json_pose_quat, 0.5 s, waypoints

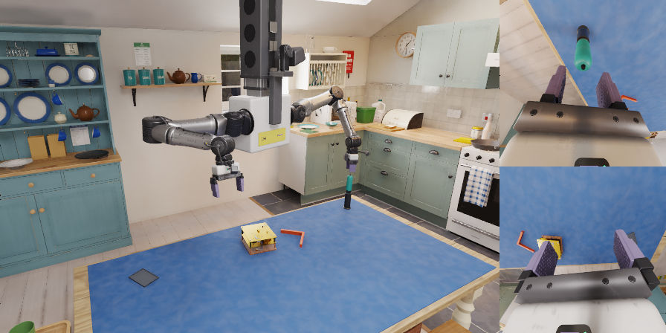R 330 -499 453, 17 -3 -98, -17 -99 0, 94. L 242 564 274, 0 0 -100, 72 -70 0, 52. Base. Camera 1204 -1195 912, -70 65 -31, 68 73 -1
{"right": {"position": [0.330, -0.499, 0.453], "rotation": [0.009, 0.992, -0.086, 0.087], "gripper": 0.094}, "left": {"position": [0.242, 0.564, 0.274], "rotation": [0.001, -0.921, -0.389, -0.001], "gripper": 0.052}, "base": [0.000, 0.000, 0.000]}

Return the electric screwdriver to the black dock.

{"left": {"position": [0.242, 0.564, 0.279], "rotation": [0.000, -0.921, -0.389, 0.000]}}
